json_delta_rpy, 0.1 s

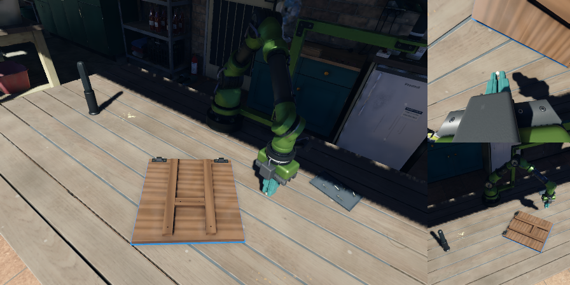R 327 346 96, -4 3 -100, -29 -96 -2, 6. Camera 792 431 593, -67 -40 -62, -57 82 8

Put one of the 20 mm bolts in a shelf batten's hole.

{"arm": {"position": {"x": 18.6, "y": -9.8, "z": -2.2}, "rotation": {"roll": -1.0, "pitch": -3.7, "yaw": -0.7}, "grip": 0.00}}
